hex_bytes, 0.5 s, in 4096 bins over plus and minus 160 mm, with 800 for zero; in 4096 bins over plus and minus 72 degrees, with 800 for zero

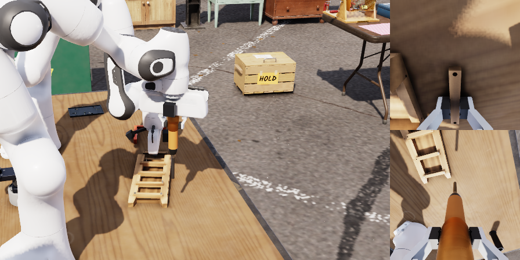R -49 644 1383, 0 100 1, 97 0 -22, 34. L -130 925 1741, 1 100 0, 1 0 100, 10. Camera 940, 1 43 90, 100 -2 0

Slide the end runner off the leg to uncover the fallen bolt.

800800800800800800FFF7FF802806802804804BDB
